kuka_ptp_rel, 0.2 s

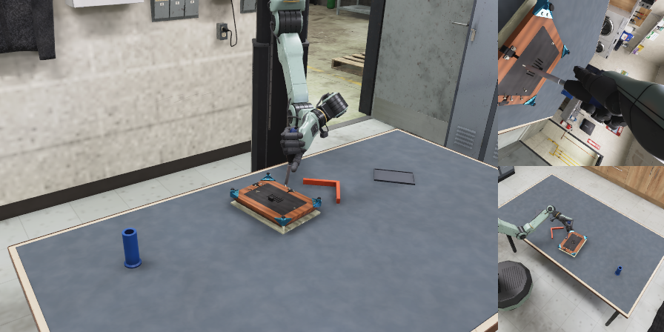R joints -11 31 91 -60 -81 -37, 730 -109 209, -5 -96 -28, 99 0 -17, 0, tips 81 115 94, 28 39 88, 7 36 72, -16 35 62. Torso joints 537. Base. Camera 2132 -265 836, -90 5 -44, 5 100 1

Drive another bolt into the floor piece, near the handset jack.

PTP_REL {A1 3.88, A2 -3.52, A3 7.71, A4 8.96, A5 4.86, A6 -7.39}
